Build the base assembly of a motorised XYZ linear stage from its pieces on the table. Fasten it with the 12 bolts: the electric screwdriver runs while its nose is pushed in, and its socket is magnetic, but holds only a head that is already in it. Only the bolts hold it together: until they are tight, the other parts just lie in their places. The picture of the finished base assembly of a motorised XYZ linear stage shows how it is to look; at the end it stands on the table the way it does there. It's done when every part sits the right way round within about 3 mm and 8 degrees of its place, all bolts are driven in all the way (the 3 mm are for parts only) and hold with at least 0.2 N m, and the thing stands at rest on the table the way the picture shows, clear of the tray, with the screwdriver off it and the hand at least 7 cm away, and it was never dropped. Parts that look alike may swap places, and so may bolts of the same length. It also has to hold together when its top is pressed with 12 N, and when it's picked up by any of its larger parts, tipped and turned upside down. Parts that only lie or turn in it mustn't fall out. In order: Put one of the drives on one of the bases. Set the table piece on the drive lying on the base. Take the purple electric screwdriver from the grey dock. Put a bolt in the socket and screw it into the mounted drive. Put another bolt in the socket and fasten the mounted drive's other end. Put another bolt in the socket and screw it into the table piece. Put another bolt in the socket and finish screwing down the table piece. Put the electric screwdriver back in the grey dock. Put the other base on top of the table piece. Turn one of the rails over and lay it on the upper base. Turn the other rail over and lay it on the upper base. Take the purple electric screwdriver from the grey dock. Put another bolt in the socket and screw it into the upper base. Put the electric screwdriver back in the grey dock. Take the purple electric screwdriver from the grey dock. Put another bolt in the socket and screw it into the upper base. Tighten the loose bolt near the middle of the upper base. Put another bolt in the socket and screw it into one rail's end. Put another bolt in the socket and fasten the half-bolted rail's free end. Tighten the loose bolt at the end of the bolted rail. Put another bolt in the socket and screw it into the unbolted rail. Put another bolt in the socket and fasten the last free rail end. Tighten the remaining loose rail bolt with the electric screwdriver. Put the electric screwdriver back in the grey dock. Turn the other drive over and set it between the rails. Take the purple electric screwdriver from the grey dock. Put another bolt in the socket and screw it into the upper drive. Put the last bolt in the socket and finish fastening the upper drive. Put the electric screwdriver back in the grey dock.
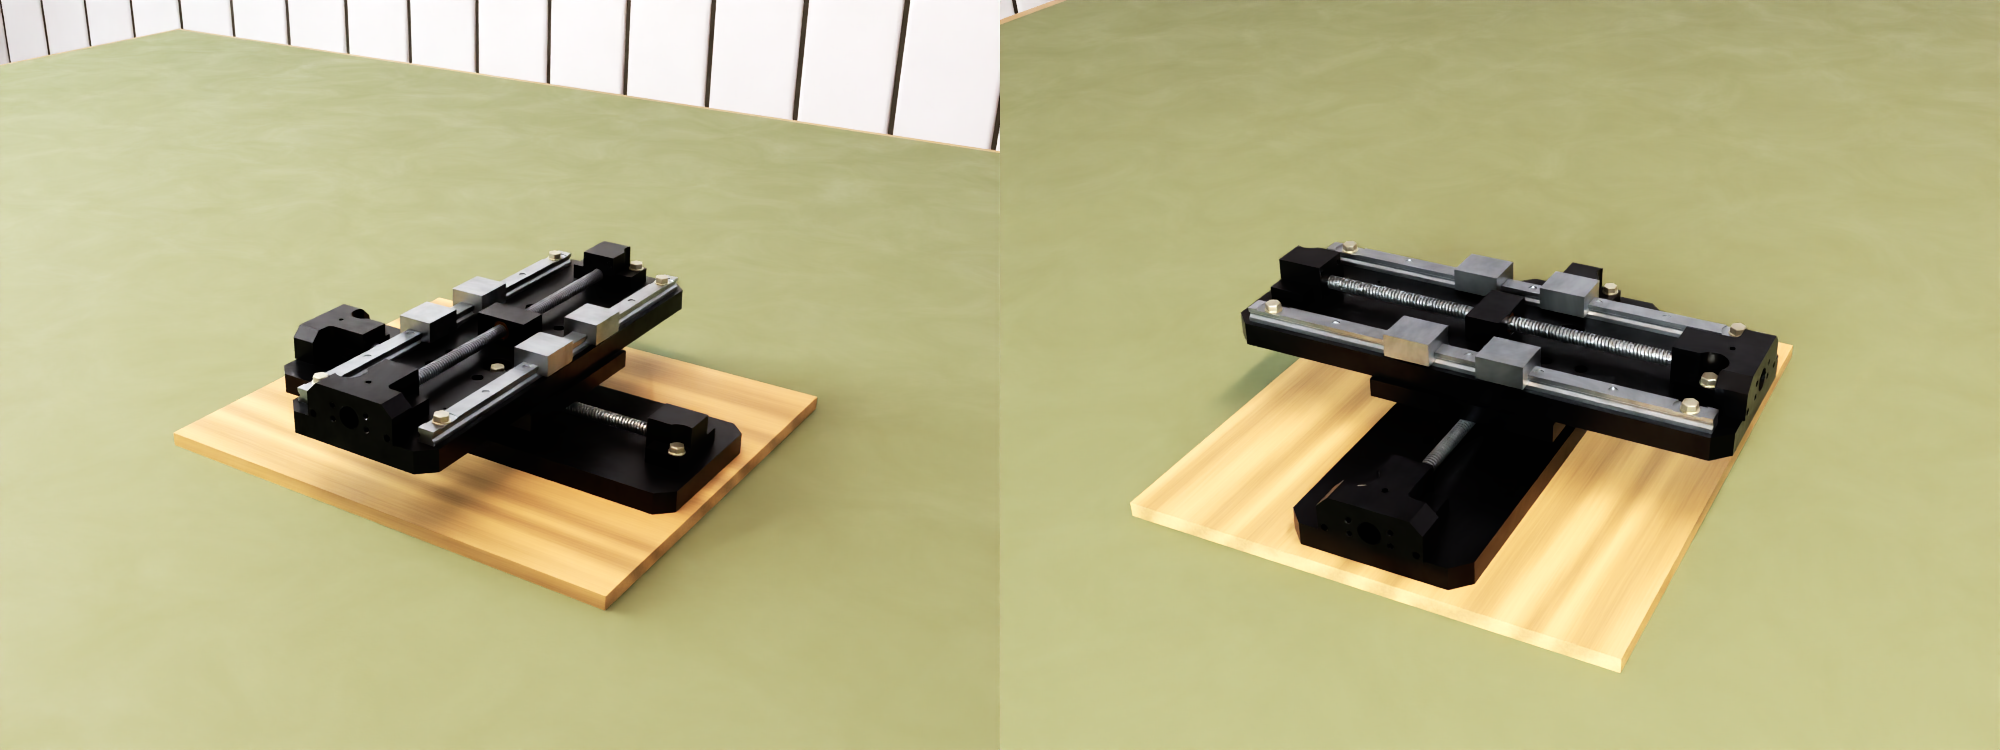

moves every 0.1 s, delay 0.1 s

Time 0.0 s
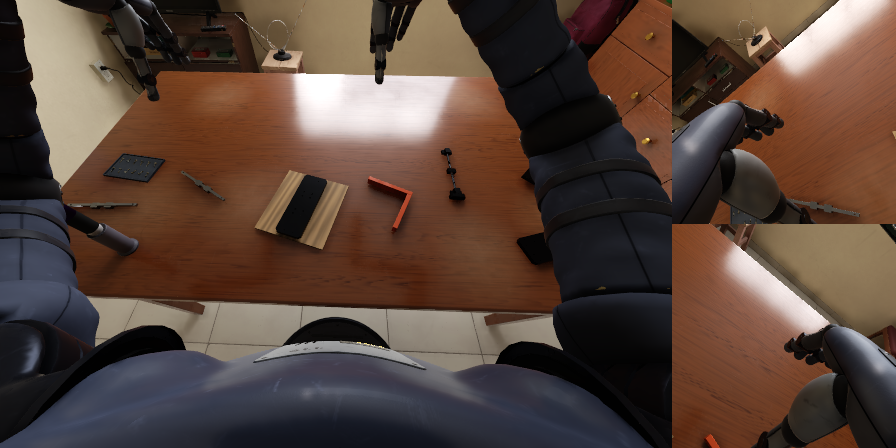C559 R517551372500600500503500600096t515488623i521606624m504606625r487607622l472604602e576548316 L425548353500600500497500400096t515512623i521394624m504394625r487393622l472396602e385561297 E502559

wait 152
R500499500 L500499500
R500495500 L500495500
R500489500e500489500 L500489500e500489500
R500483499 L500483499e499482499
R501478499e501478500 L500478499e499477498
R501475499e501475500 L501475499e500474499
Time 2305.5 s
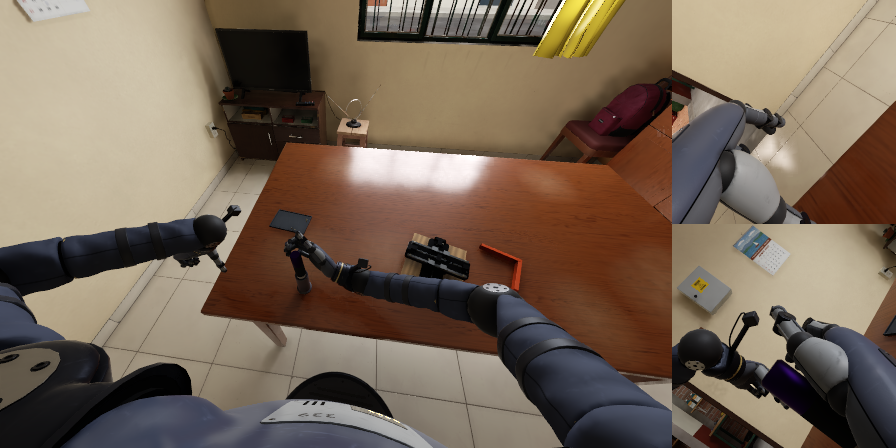C550 R464631327407486465467487594000t565595580i523581605m505584611r487578605l468568591e573605287 L401646335495599490594501466096t515512623i524394624m507394625r490460566l478461560e371569280 E509550

R495502487
R492501486500500498500
R491500486
R494500490
R497500495
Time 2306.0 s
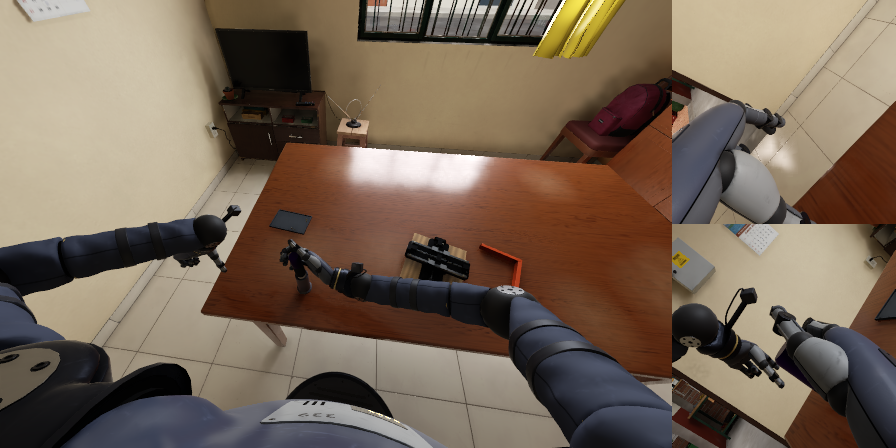C550 R462633321406495465466491594000t565595580i523581605m505584611r487578605l468568591e579604285 L401646335495599490594501466096t515512623i524394624m507394625r490460566l478461560e372569280 E509550

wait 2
Rt499500500
Rt499500501
Ri499493497m500492497r500492497l501494497
Ri499477483m500476481r501477482l502482484
Ri500494496m500494496r500495496l501496497
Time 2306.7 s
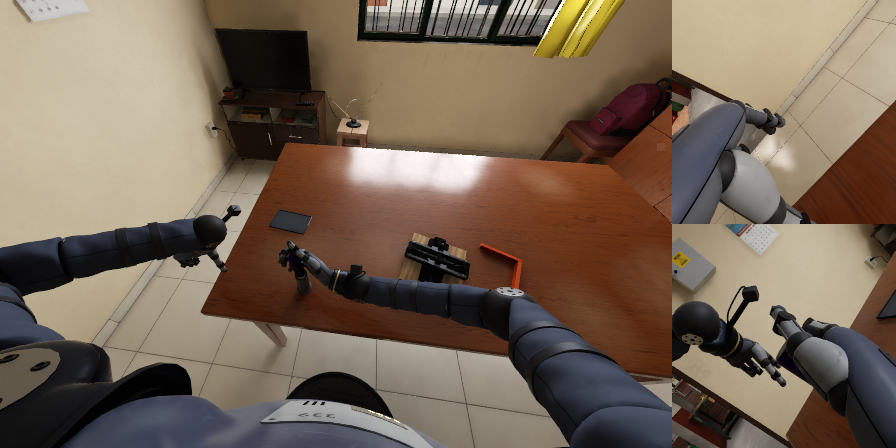C550 R461633320406495465466491594000t565595580i523579604m505582610r487577605l469567590e578605285 L401646335495599490594501466096t515512623i524394624m507394625r490460566l478461560e371569280 E509550

Rt499500500i500496498m500496497r500497498l501498498
Ri500497497m500497497r499497497l502498498
R500501499500500499500i500495497m500495496r500496497l501497498
R500501499i500495496m500495496r500495496l500497497
Ri500496496m500496496r500496496l500497497
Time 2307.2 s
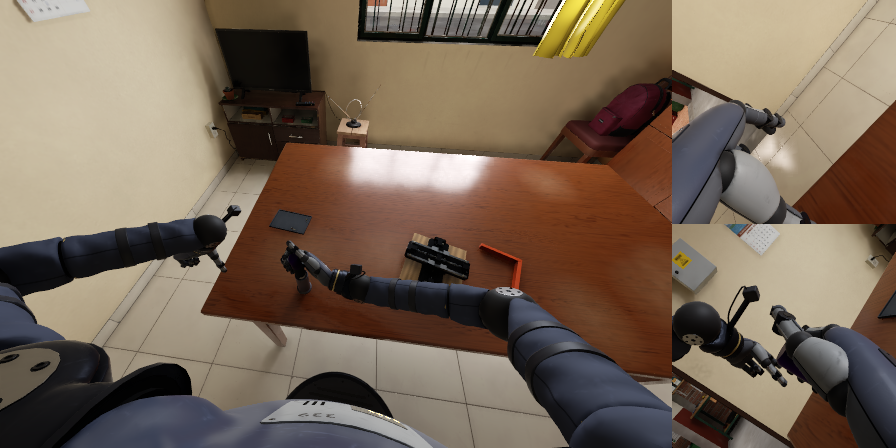C550 R461632320407494465465491593000t565595579i522563594m505565598r487561594l470558585e578605285 L401646335495599490594501466096t515512623i524394624m507394625r490460566l478461560e371569280 E509550

Rr500496496
Rm500497497
Ri500497497m500497497r500498497
Rm500497497r500498497
Rm500497497r500498497
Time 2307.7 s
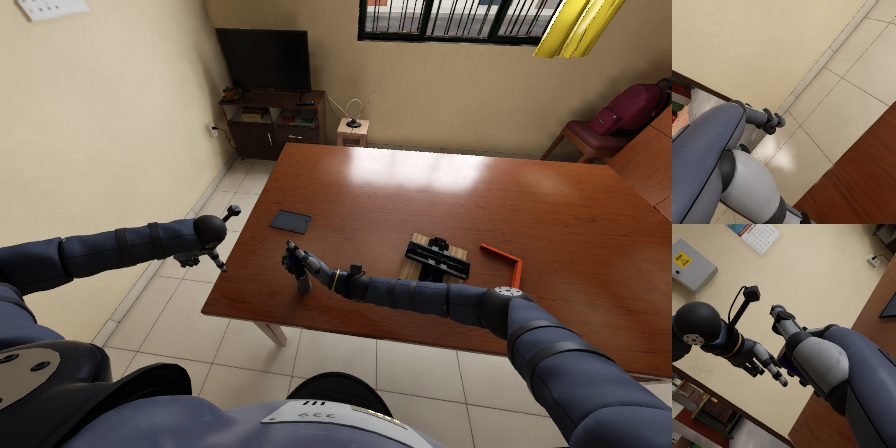C550 R461632320407494465465491593000t565595579i522561593m505560594r488557590l470557584e578605285 L401646334495599490594501466096t515512623i524394624m507394625r490460566l478461560e372569280 E509550

Ri500497497m500497497r500498497
Rm500498497
Rm500498497r501498497
Ri499497497m500498497
Rm499498497r500498497
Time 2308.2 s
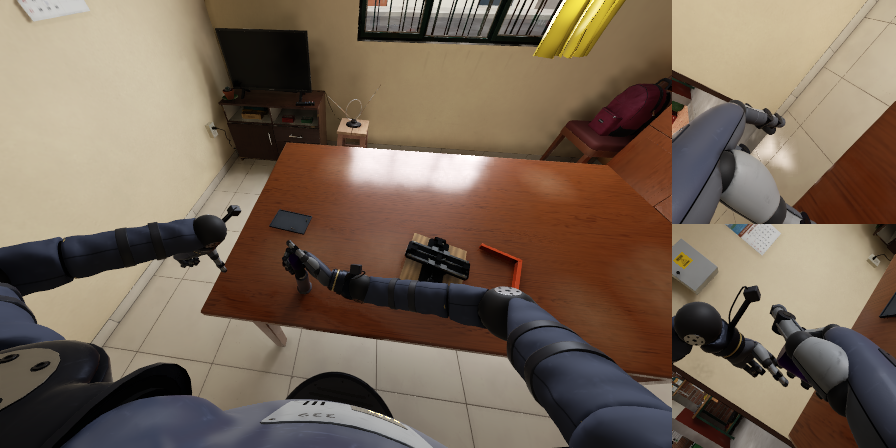C550 R461632320407493465465491593000t565596578i523559592m506557590r488555587l470556584e578605285 L401646334495599490594501466096t515512623i524394624m507394625r490460566l478461560e372569280 E509550

Rm500498496
Ri500497497r500498497
Rm500498496
R502500499
R502495499i501497497m500498496r501498497l500499499
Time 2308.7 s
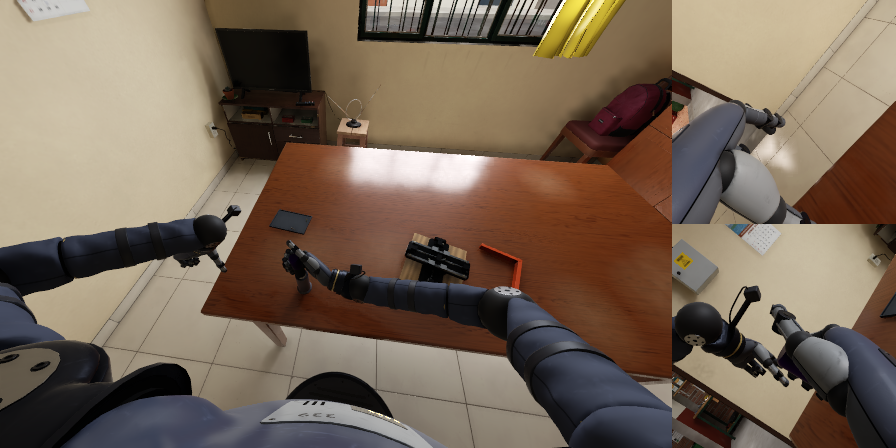C550 R461632320407493464465491593000t565596578i521558591m505555589r488553586l470555583e578605285 L401646334495599490594501466096t515512623i524394624m507394625r490460566l478461560e372569280 E509550

R502488499
R503476500m500498496
R503466501i500497497m500498496r500498497l501499499
R502461501
R503461502m500498496
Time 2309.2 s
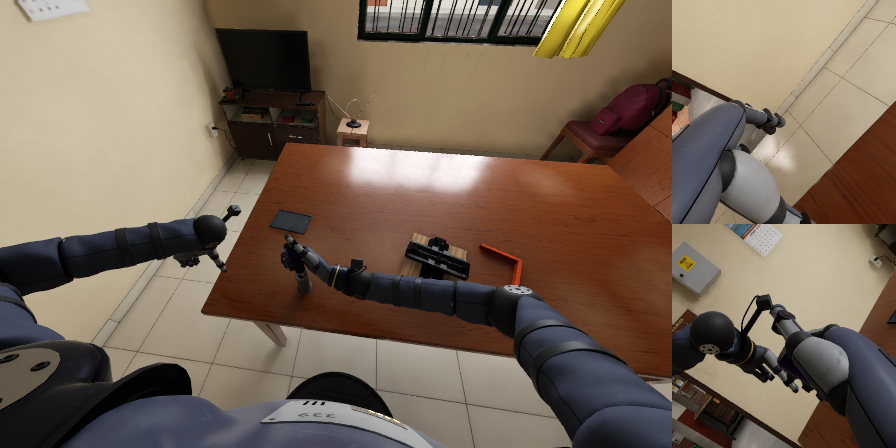C550 R461624319407493465465492593000t566595578i523556591m505553588r488551585l470555583e582603285 L401646335495599490594501466096t515512623i524394624m507394625r490460566l478461560e372569280 E509550

R504464502i499498497m500498496r500498497l500499499
R504470501
R503479501i499498496m500498496l500499499
R502487501i500498496m500498496r500499497l500499499
R500494500i500498496r500499497l500499499
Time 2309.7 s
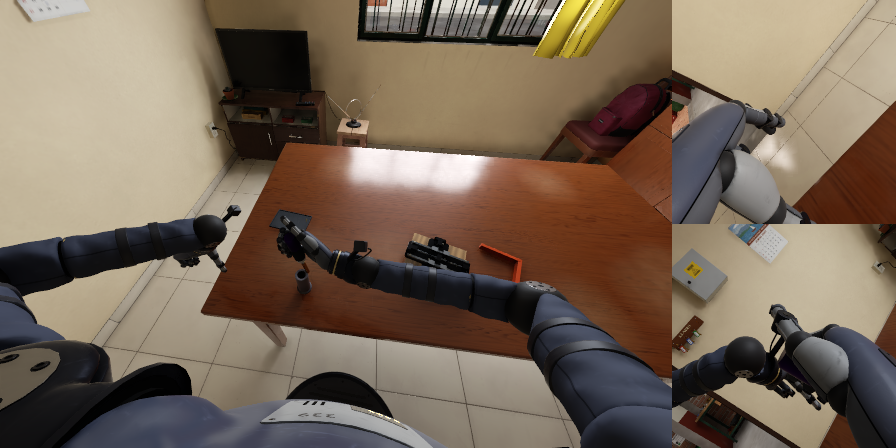C550 R462608319406494465466492594000t566595578i522553590m505550586r488549583l471553582e587599286 L401646335495599490594501466096t515512623i524394624m507394625r490460566l478461560e371569280 E509550

R499497500i500498497m500498496r500499497l500499499
Ri500498497r500499497l500499499
Ri500498496m500498496r500499497l500499499
Ri500498496r500499497l500499499
Ri500498496m500499496r500499497l500499499
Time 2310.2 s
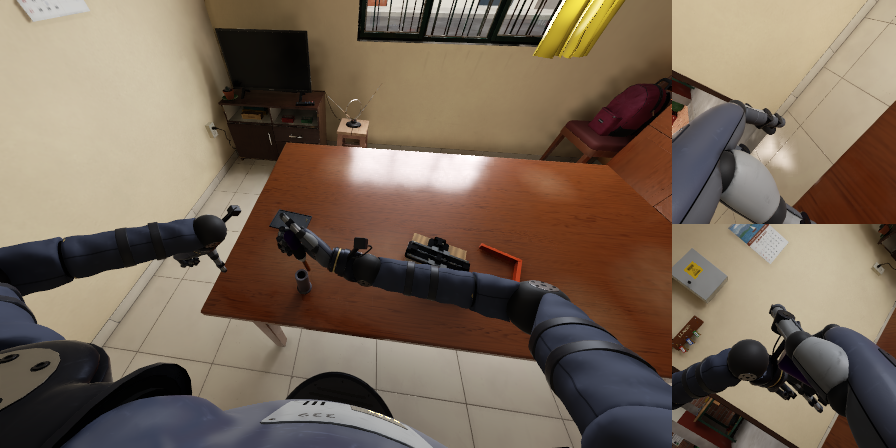C550 R462606320406495465466492594000t566595578i522551589m505548585r488547581l471552580e587599286 L401646334495599490594501466096t515512623i524394624m507394625r490460566l478461560e372569280 E509550

Ri500498496m500499496r500499497l500499499
Ri500498496m500499496r500499497l500499499
Ri500498496m500499496r500499497l500499499
Ri500498496m500499496r500499497l500499499
Ri500498496m500499495r500499497
